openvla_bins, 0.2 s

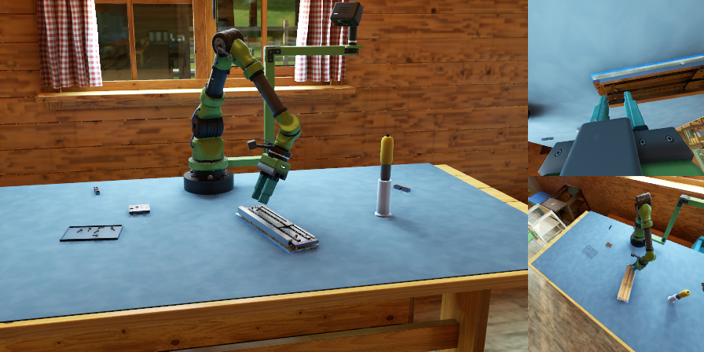R -10 62 1646, -39 92 5, 47 25 -85, 30. Camera 570, 0 -96 -28

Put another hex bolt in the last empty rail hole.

127 129 128 143 135 103 81
